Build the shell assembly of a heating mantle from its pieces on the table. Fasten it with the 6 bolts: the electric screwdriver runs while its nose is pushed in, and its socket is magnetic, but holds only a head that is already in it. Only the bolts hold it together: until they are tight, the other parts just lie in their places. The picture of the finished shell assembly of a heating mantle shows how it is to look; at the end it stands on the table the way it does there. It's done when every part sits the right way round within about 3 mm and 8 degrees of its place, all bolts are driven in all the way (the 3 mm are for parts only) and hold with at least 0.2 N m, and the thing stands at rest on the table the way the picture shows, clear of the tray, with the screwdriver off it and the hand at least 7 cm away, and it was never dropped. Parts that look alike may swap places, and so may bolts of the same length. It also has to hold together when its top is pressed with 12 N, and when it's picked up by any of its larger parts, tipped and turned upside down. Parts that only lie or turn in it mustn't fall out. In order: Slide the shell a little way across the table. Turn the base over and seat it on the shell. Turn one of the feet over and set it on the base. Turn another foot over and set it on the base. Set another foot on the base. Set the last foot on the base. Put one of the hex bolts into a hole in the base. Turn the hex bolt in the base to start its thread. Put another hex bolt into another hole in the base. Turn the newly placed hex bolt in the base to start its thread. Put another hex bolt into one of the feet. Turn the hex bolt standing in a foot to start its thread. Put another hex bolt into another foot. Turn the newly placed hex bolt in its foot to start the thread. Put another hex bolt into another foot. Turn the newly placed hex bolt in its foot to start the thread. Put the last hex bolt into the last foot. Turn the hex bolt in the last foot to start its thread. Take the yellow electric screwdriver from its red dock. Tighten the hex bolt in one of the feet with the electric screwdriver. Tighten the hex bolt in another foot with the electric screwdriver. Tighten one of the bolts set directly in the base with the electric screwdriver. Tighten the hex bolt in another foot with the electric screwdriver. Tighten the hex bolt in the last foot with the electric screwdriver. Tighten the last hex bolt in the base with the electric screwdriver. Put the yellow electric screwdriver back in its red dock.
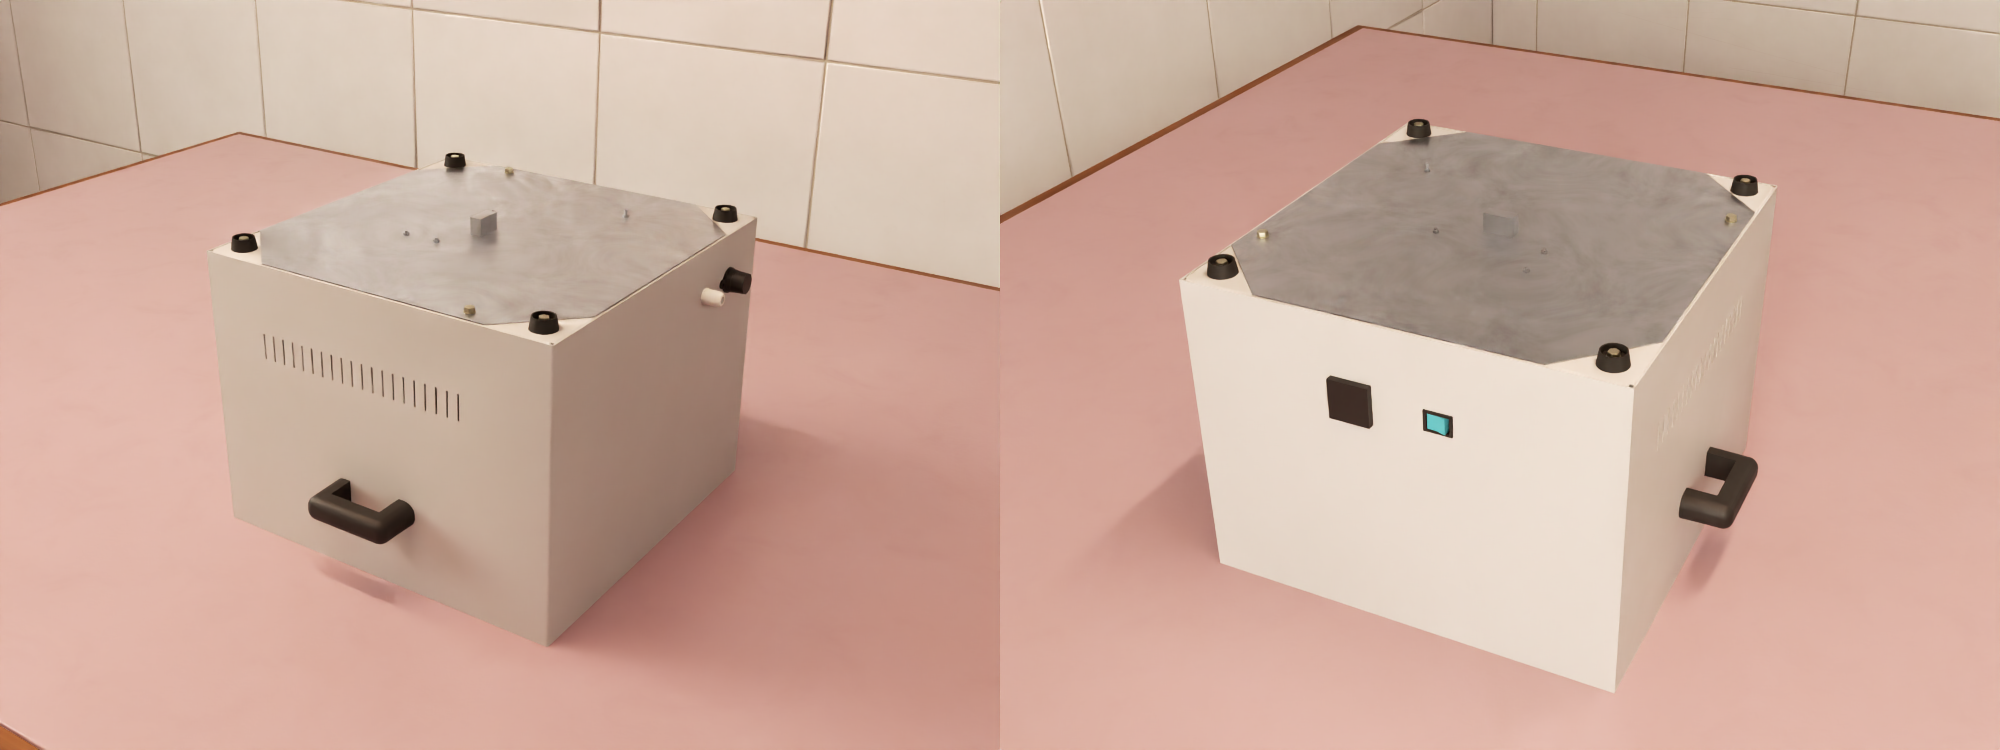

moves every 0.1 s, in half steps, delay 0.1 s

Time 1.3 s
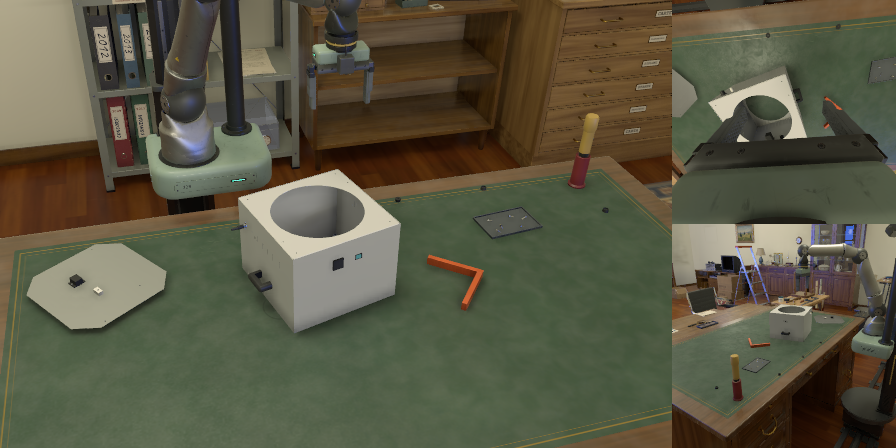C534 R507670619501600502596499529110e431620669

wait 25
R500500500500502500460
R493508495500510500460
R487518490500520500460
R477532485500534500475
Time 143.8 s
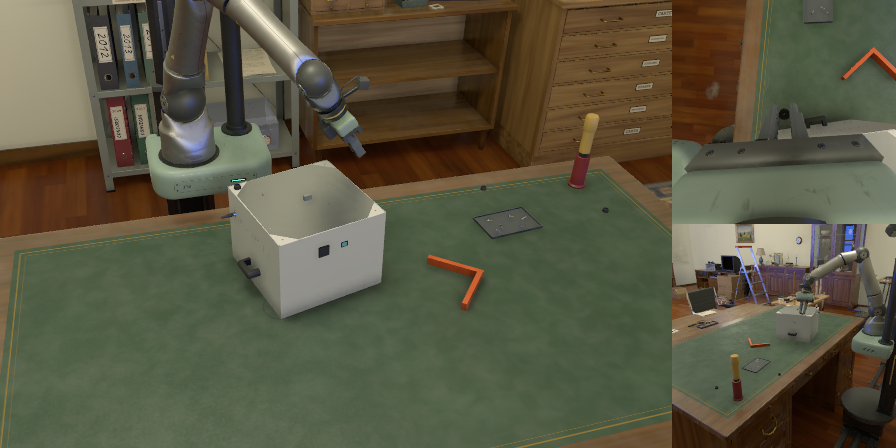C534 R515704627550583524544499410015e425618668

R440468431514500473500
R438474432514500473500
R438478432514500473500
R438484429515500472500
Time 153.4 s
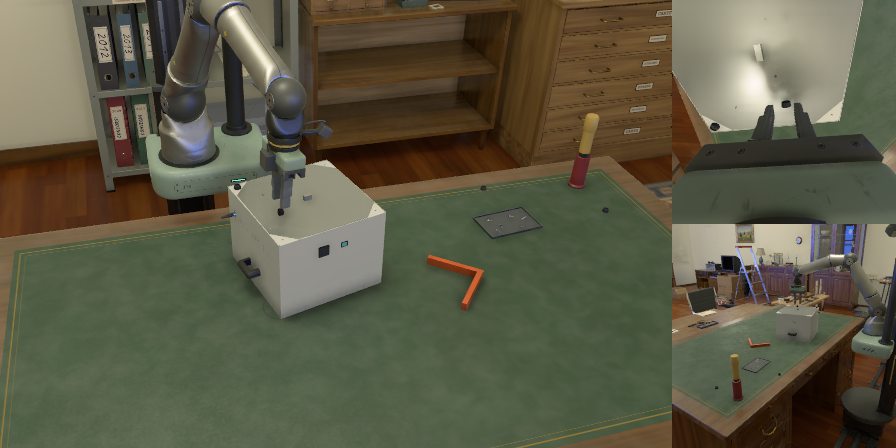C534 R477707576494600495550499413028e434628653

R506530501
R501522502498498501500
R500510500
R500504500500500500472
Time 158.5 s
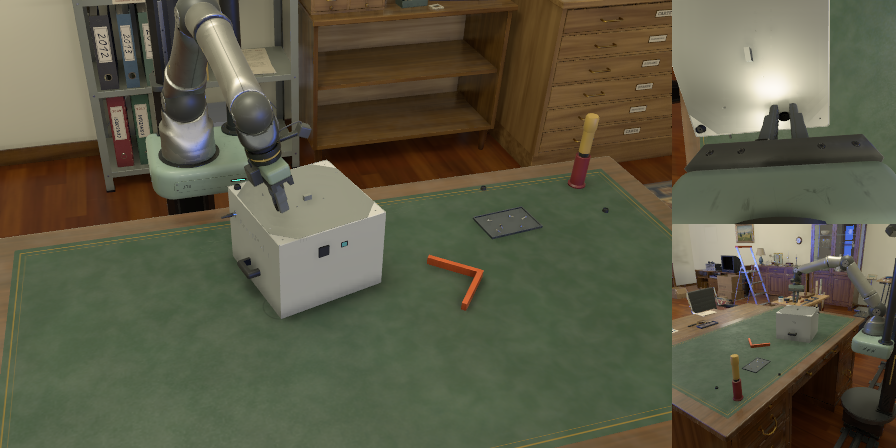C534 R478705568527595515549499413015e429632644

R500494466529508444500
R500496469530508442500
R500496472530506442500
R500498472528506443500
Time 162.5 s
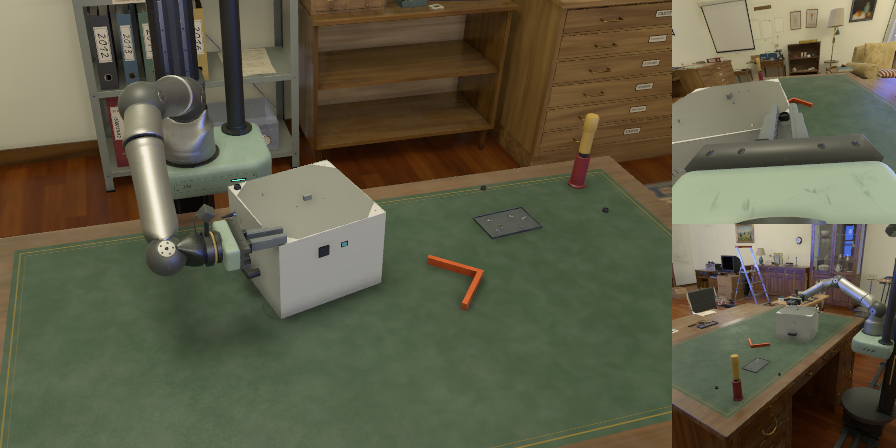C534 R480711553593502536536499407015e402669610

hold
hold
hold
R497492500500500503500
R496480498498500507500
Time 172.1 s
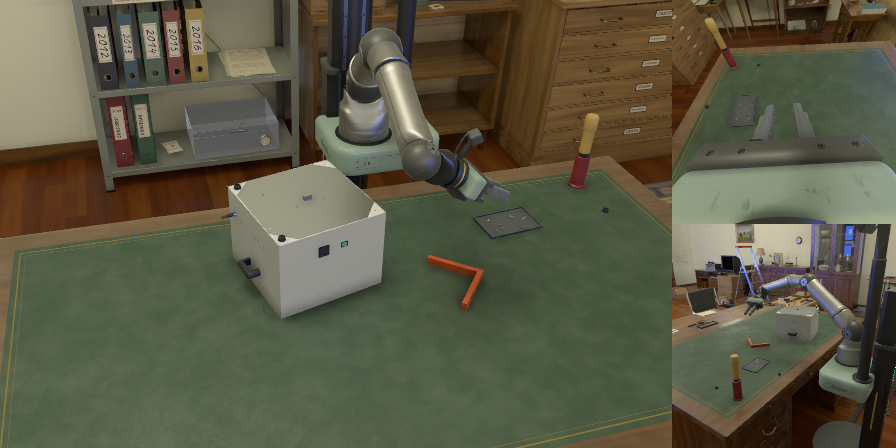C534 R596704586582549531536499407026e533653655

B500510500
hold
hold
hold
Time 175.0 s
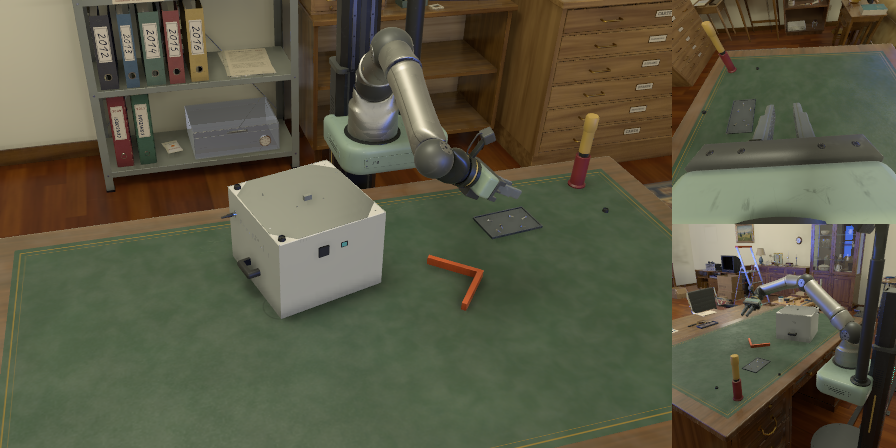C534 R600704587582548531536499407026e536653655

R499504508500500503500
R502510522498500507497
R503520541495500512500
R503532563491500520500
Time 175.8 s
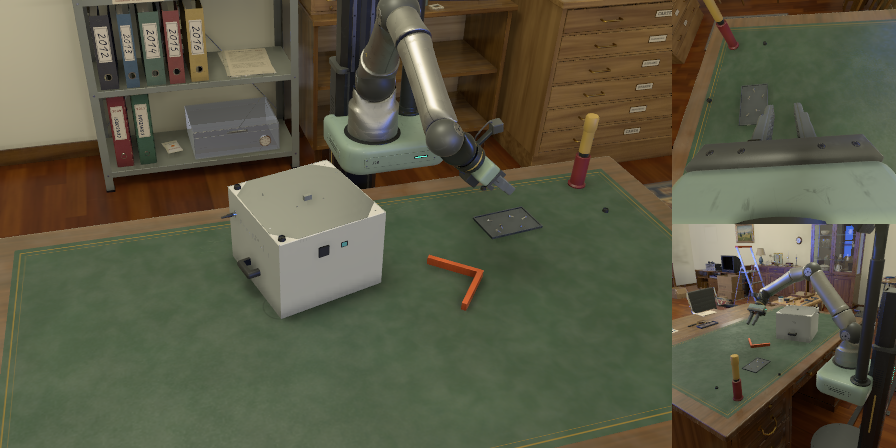C534 R601715611567570525536499407028e540633674

R505546590490500529500
R506544589490500529500
R507542590489498527500
R506542589489500527500
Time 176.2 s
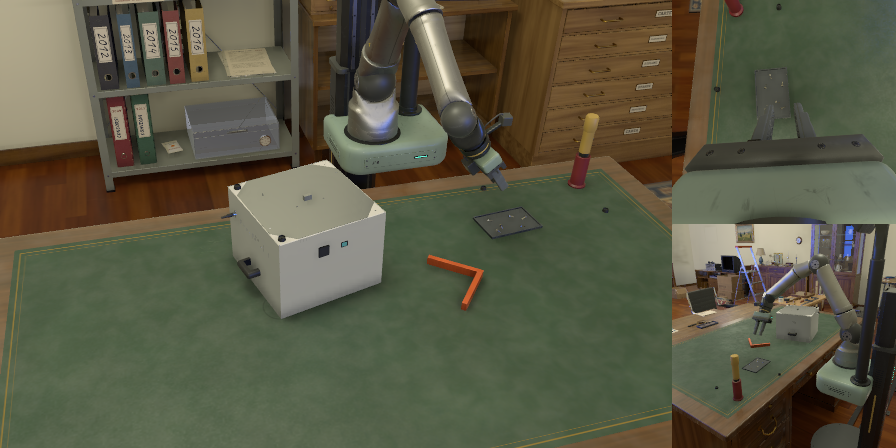C534 R603724628553583520537499407028e544626685

R505544587489500527500
R506546586489500527500
R506546586490500526500
R505544590490500526500
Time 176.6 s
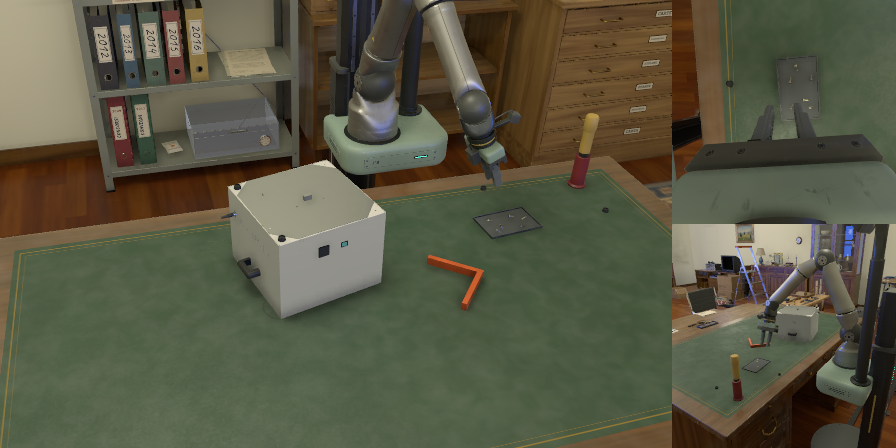C534 R604735648535593512537499407028e549620698

R505544590489500527500
R505544587489500527500
R505542584490500526500
R503538578491500523500
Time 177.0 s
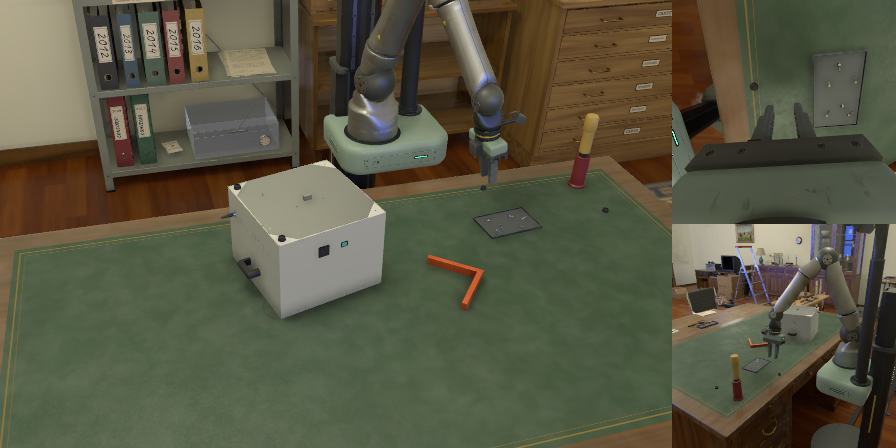C534 R605745668515599505537499407028e555618707

R503532563493500519500
R503522541496500514500
R501512523498500507500
R501502510500500503500
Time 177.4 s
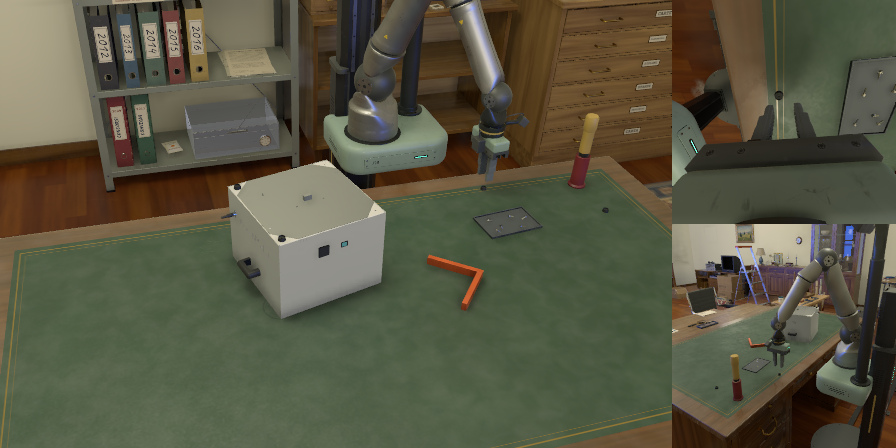C534 R606751680502600500537499407028e563619713

hold
hold
hold
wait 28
R500504500
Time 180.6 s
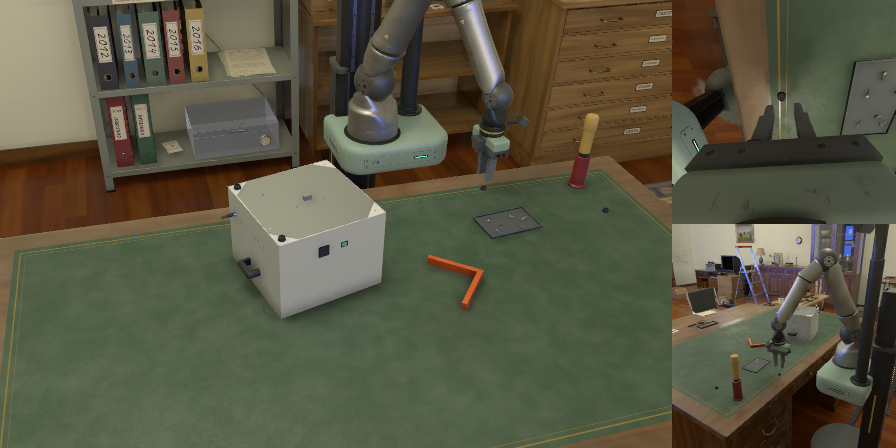C534 R606751680502600500537499407028e563619713

R501514502
R504524505
R505536506
R502540506
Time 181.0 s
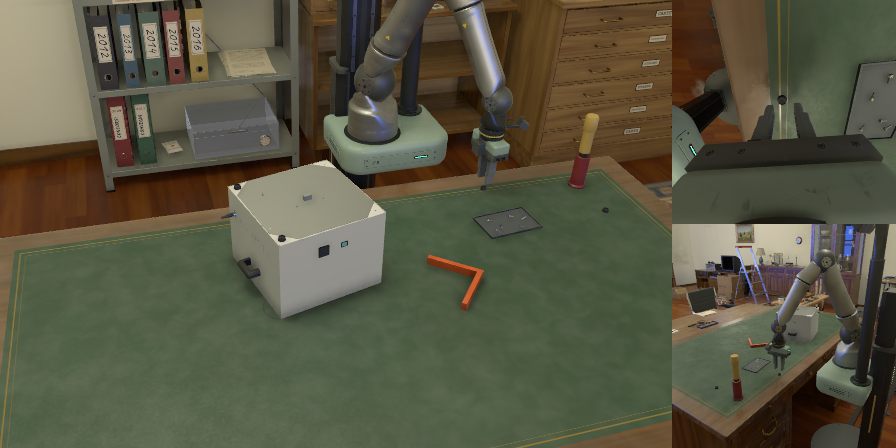C534 R607756681501600500537499407028e567621711

R501534504
R501522502
R500510500
R500502500500500500472
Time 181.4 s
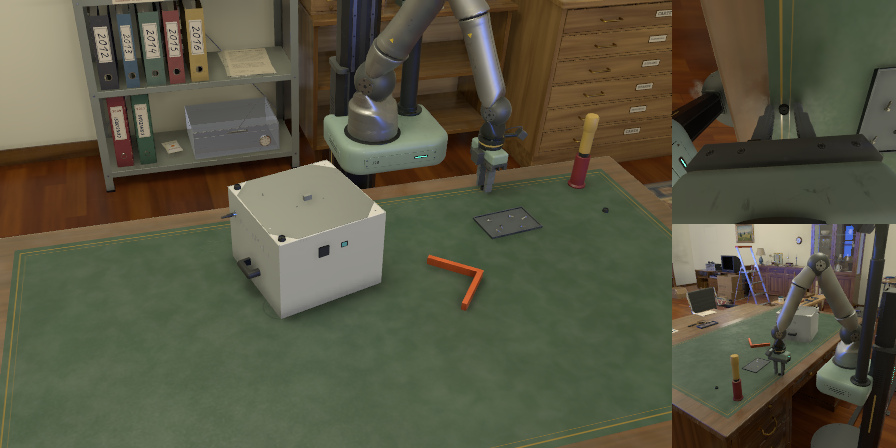C534 R607761682501600500537499407028e571624708

R500500500
hold
hold
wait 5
Re509500514
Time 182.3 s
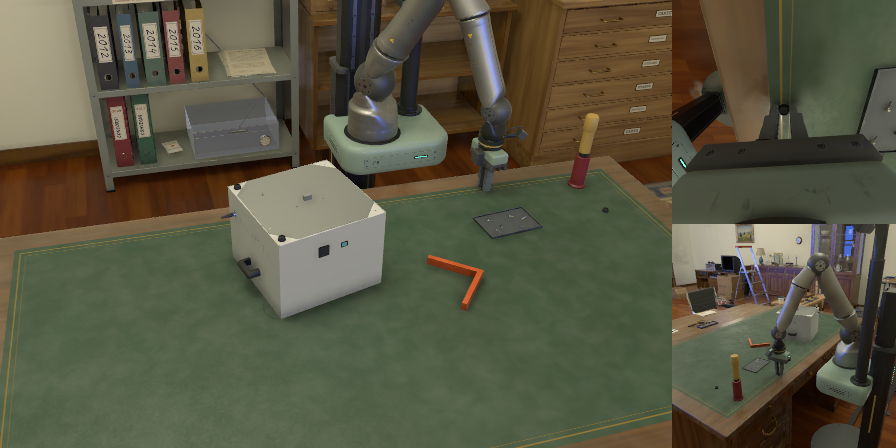C534 R607761682501600500537500407015e571624708

hold
hold
hold
hold
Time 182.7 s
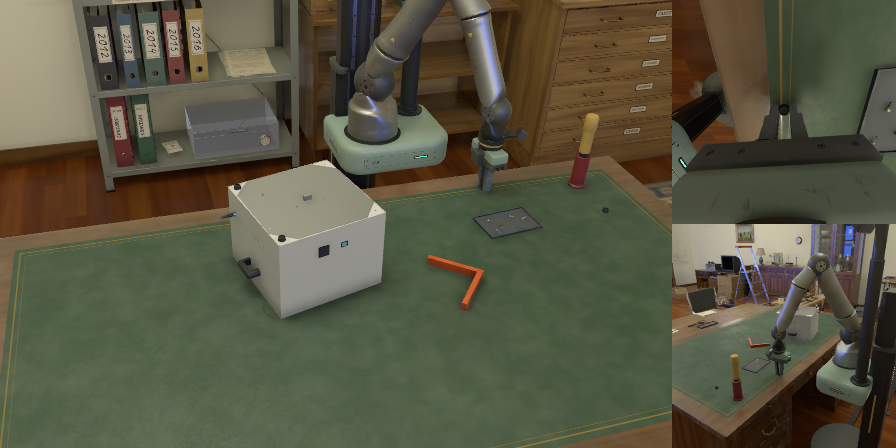C534 R607761682501600500537500407015e572624710

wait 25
R499496498
R499484498
R491472492
R472464479
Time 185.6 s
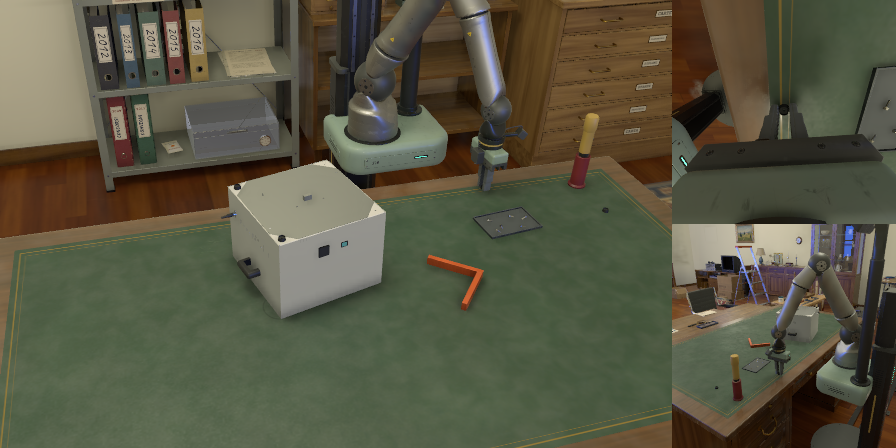C534 R606759681501600500537499407015e569622711

R452458464
R439454455
R432452450
R430452447
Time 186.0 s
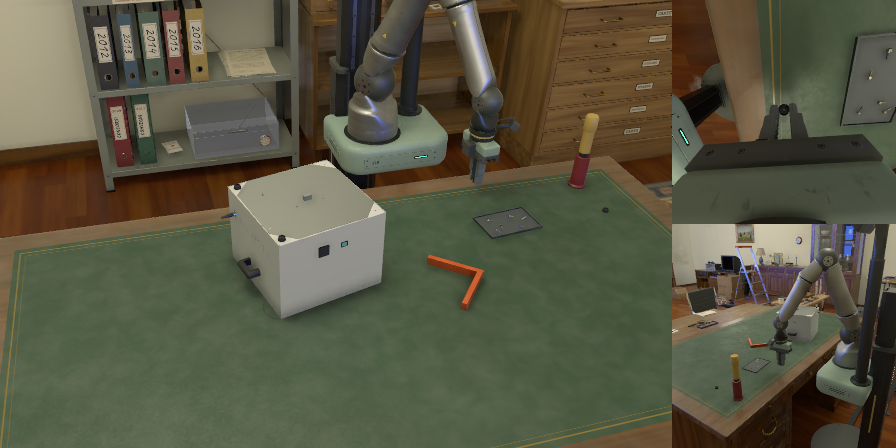C534 R597750674502600500537499407015e560618712

R428452448
R427452449
R427452449
R425450450
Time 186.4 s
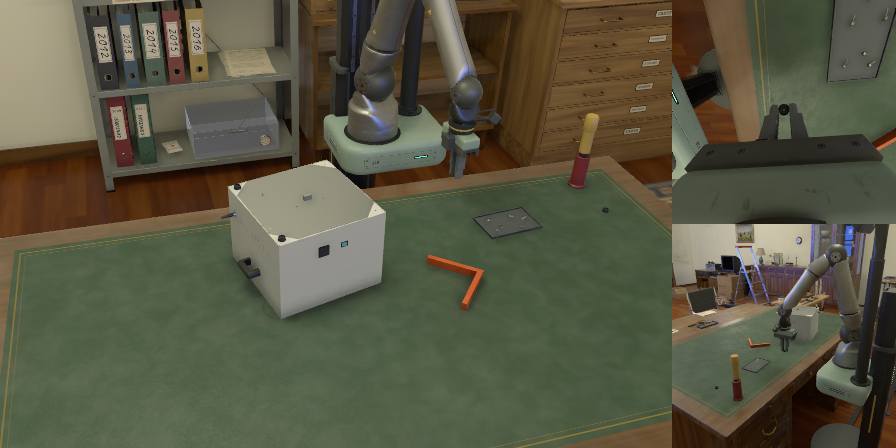C534 R581739663502600500537499407015e548615716

R425450453
R423450452
R422450453
R422450456
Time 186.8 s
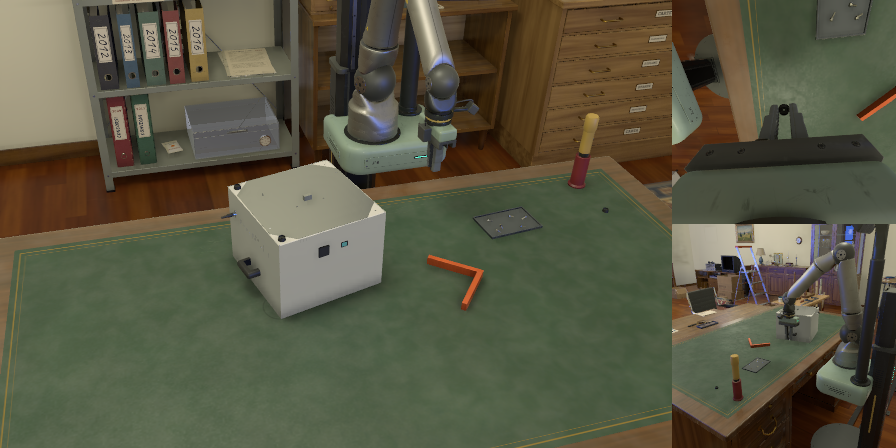C534 R562727651502600500537499407015e539613720

R420452457
R419454458
R418456461
R417458463
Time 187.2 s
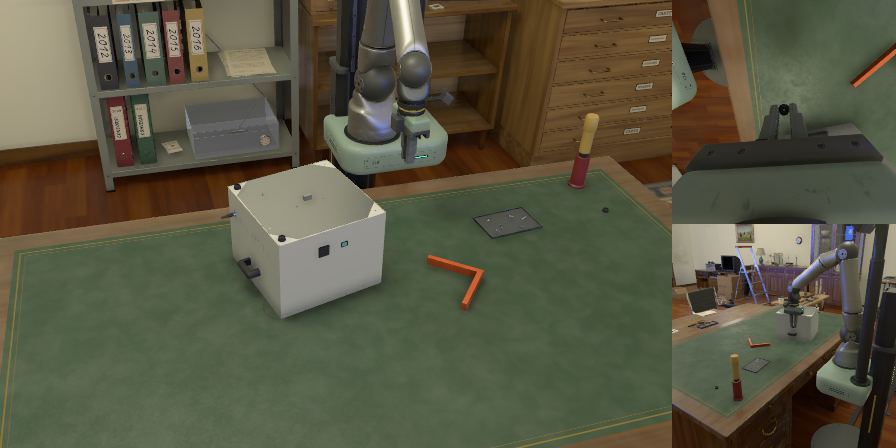C534 R546717643502600500537499407015e536613720

R415462464
R412464466
R408470467
R406476469
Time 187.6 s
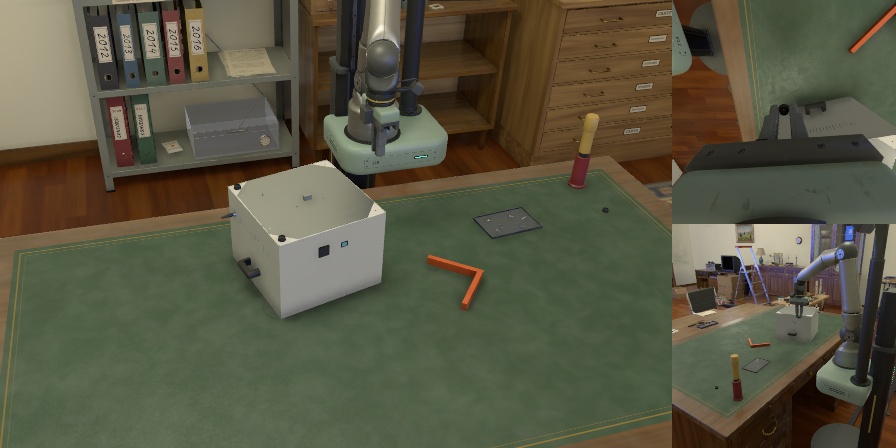C534 R527708635502600500537499407015e534613718

R407482473
R412492479
R423498486
R444502492
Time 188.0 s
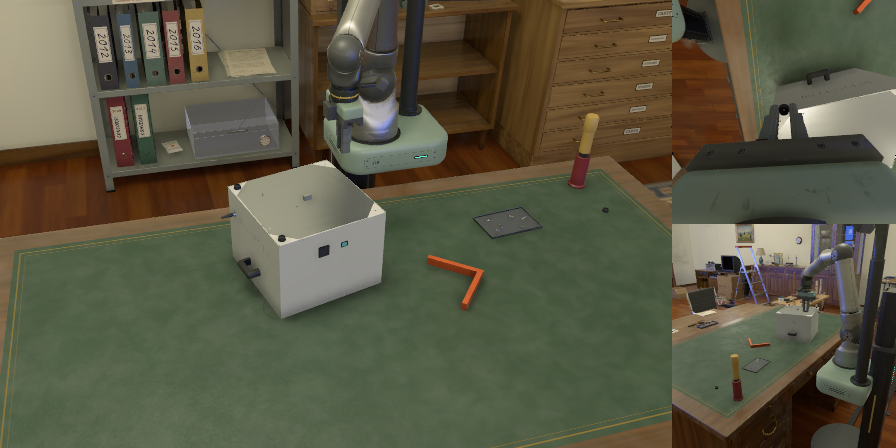C534 R507704629502600500538499407015e533615710

R468502496
R486502499
hold
hold
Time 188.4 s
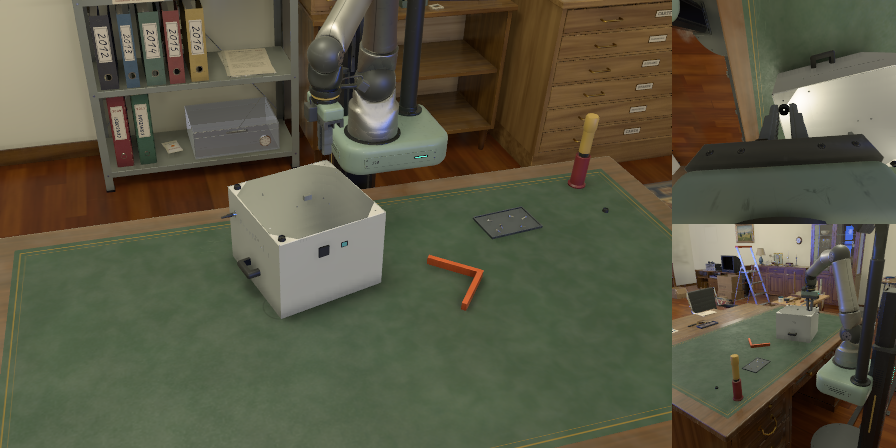C534 R499705628502600500537499407015e532616707

hold
hold
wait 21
R500510500
R500524500
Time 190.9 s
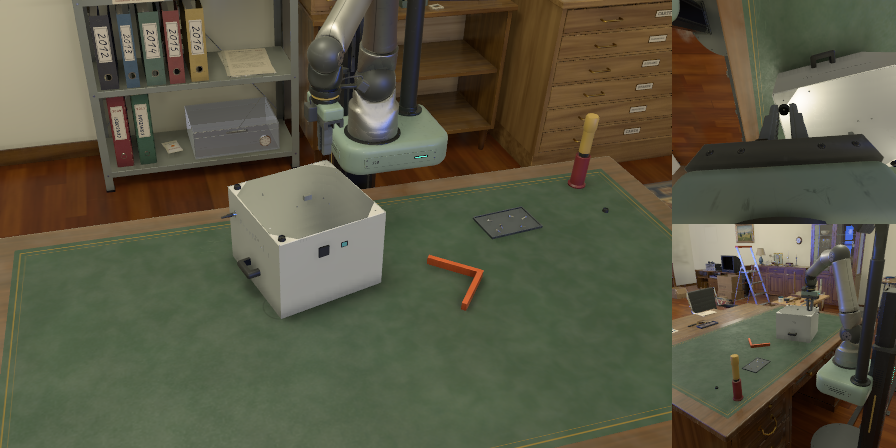C534 R499705628502600500537499407015e532616707

R500532500
R498532501
R498524501
R501516502
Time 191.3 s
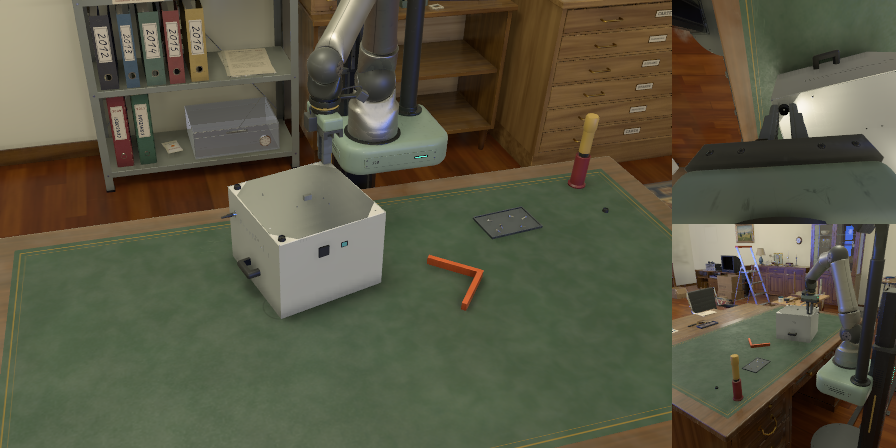C534 R498712628502600500537499407015e532616704

R500508500
hold
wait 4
R500500500500500500515
R500500500500500500511
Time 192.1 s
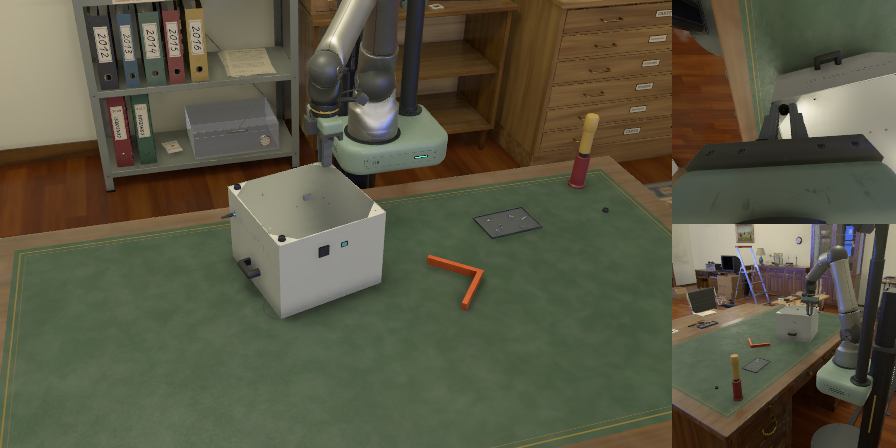C534 R499713628502600500537499407015e532617703

hold
hold
R499494498
R500484500
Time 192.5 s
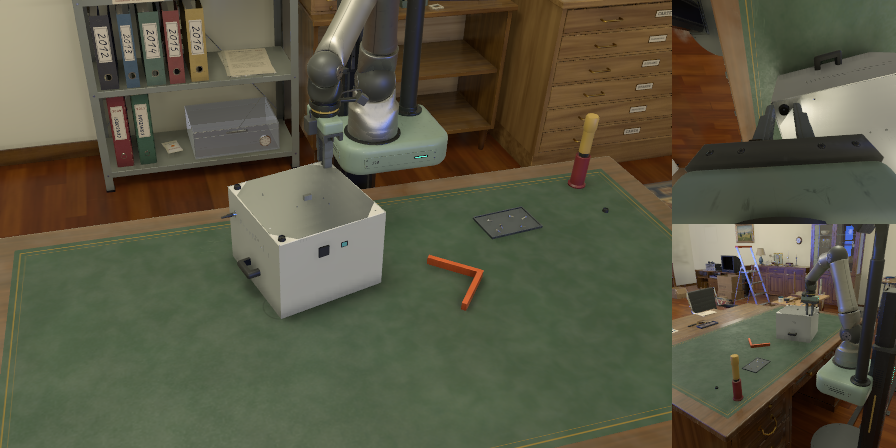C534 R499713628502600500537499407026e532617703

R500472500
R500460500
R500460500
R500470500
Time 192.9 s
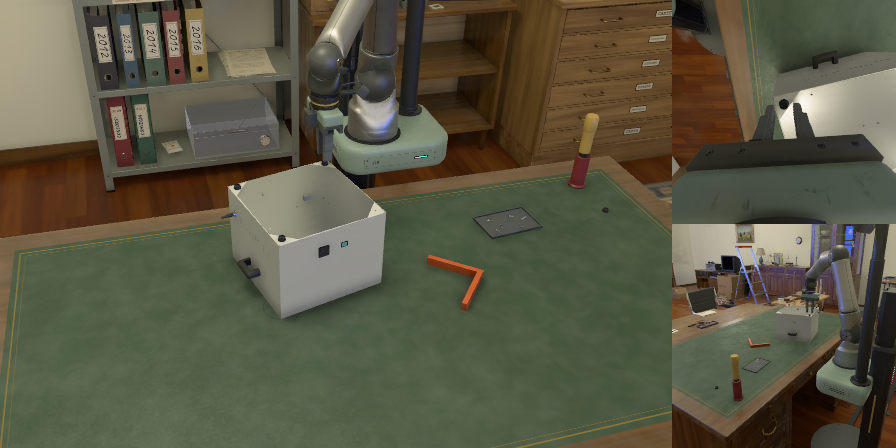C534 R499707628502600500537499407026e532616706

R500482500
hold
hold
hold
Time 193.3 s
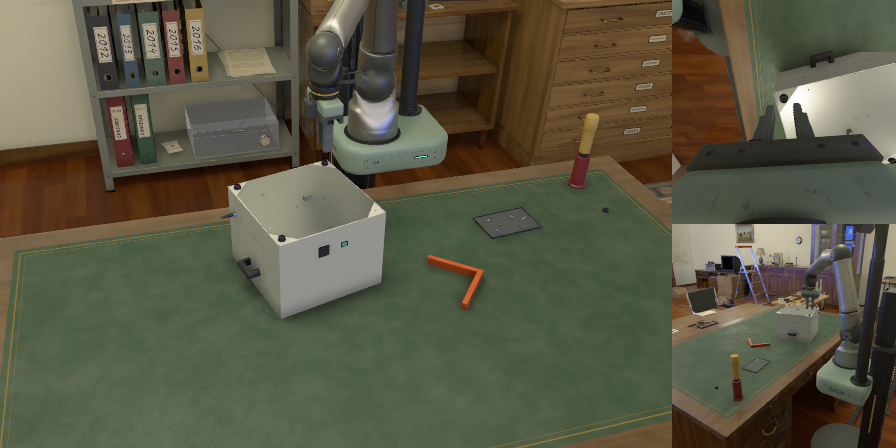C534 R499702628502600500537499407026e532615708

hold
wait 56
R506502501500500500505
R521506503
R542510507
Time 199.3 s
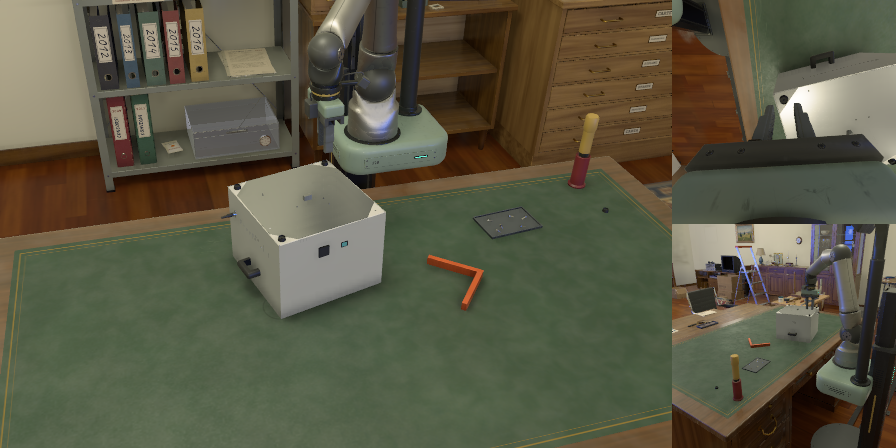C534 R500703628502600500537499407031e532615708

R567516512498500501497
R587522516
R598524518
R599524516
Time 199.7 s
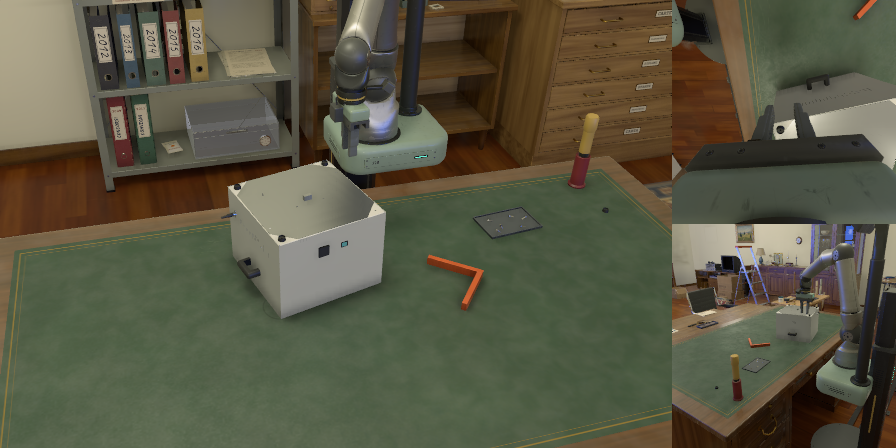C534 R516707631501600499537499407028e534614713

R602522516
R601522515
R599524516
R598524515
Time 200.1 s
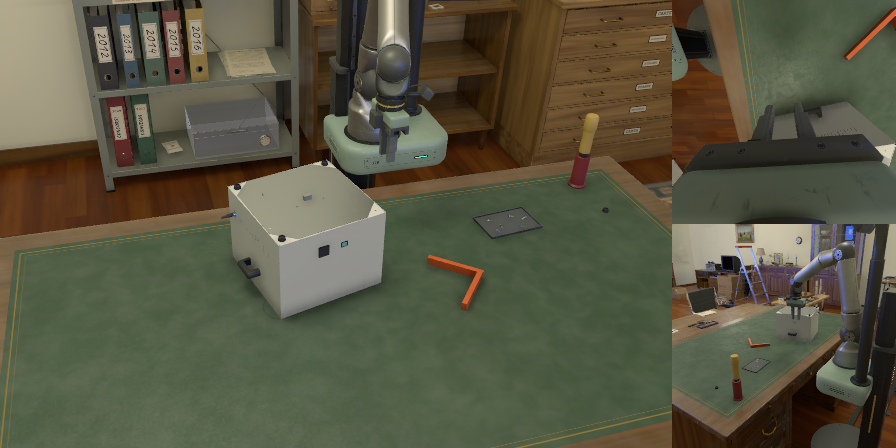C534 R538712635501600499537499407028e536613716

R599526516
R602526516
R601526518
R598526518
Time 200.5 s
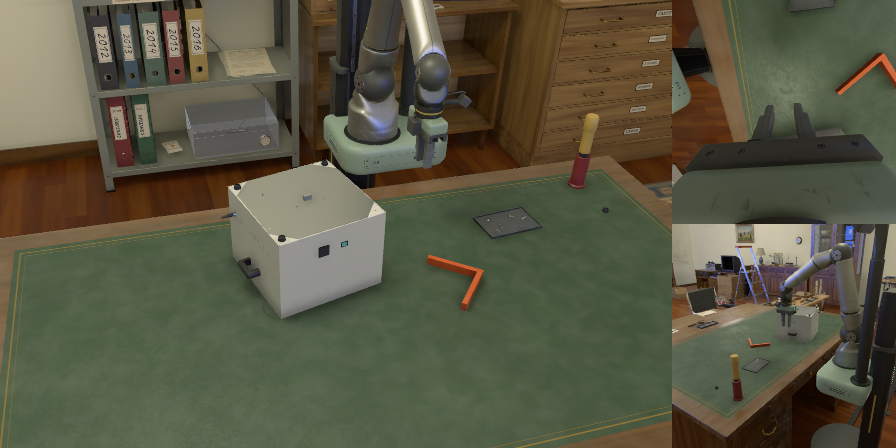C534 R560718638501600500537499407028e541614715

R598526518
R599524516
R598524515
R598524515
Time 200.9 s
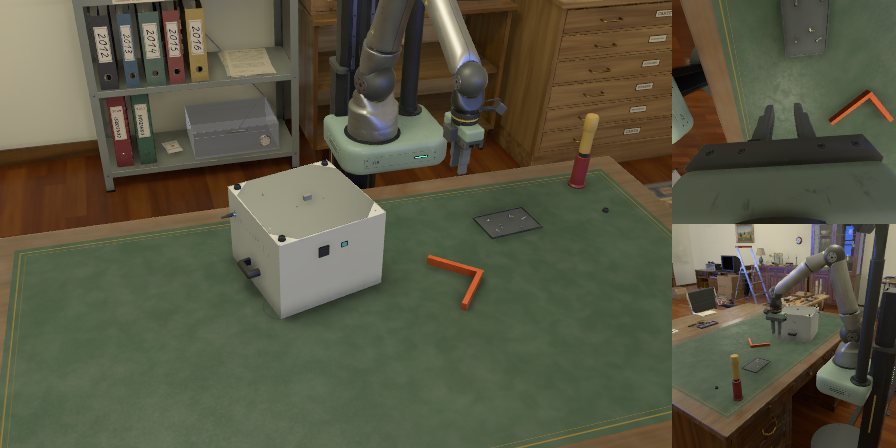C534 R582723642501600500537499407028e548616711

R600526513
R601526515
R601526518
R601526518
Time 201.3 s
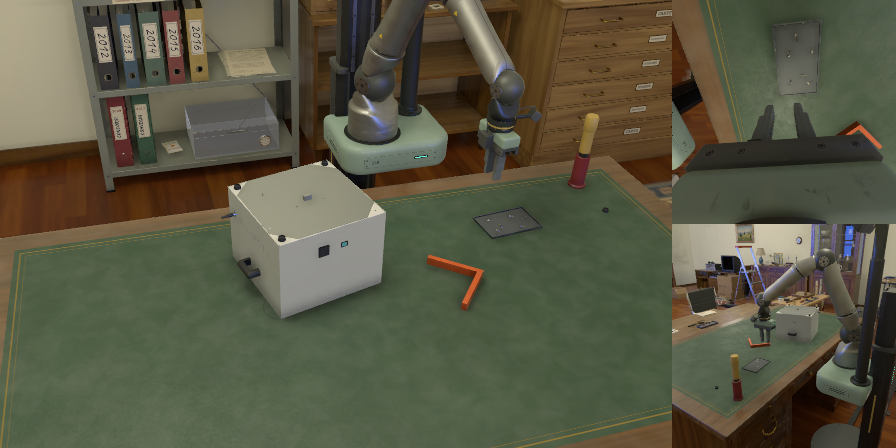C534 R605729645501600500537500407028e559620706

R601528515
R601528515
R599530516
R598530515
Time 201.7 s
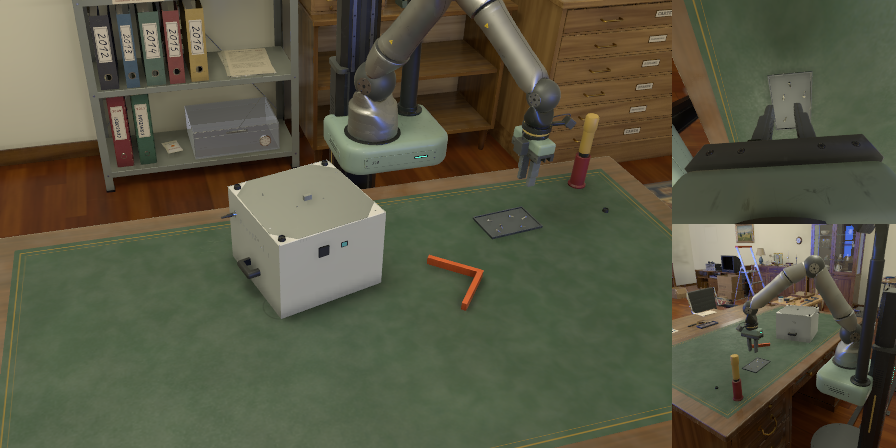C534 R627735649501600500537500407028e572626703

R601528515
R602526516
R601526518
R599526516
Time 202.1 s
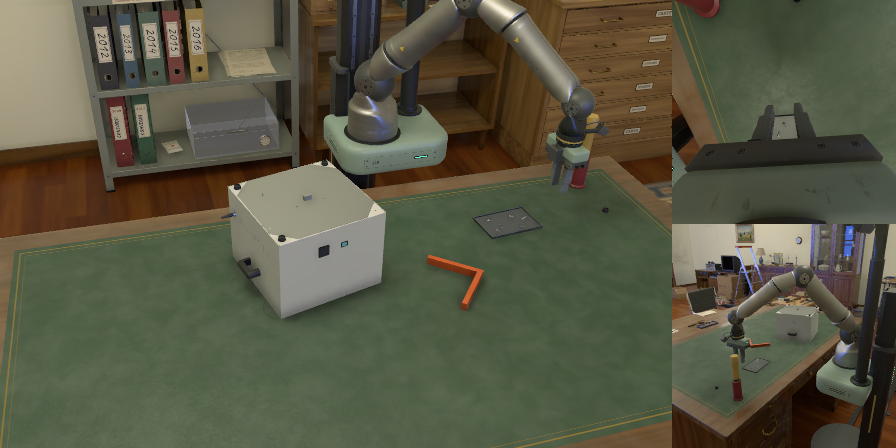C534 R649742652501600500537500407028e586636700

R599524516
R598524515
R593524511
R580522509
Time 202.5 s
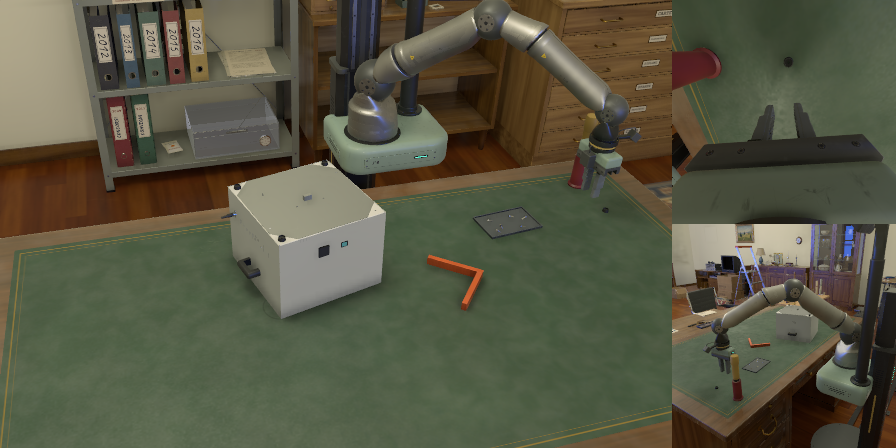C534 R674748656500600500537500407028e603654699

R556516508
R534510506
R515504503
hold
